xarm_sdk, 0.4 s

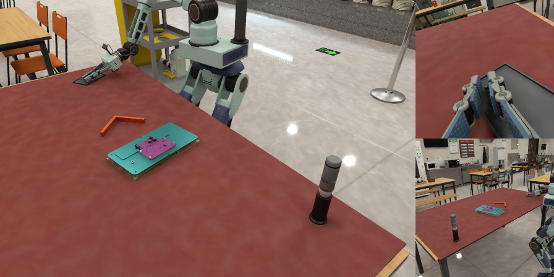R 433 -445 25, 93 -15 -34, -16 -99 0, 13. Base. Camera 1185 1017 671, -63 -54 -56, -65 76 -1
arm.set_servo_cartesian([432.8, -445.0, 24.5, 179.4, -70.2, -8.8])
arm.set_gripper_position(81)
base.move(0.0, 0.0, 0.0)

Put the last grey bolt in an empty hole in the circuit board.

arm.set_servo_cartesian([433.9, -445.4, 16.2, 179.3, -70.2, -8.7])
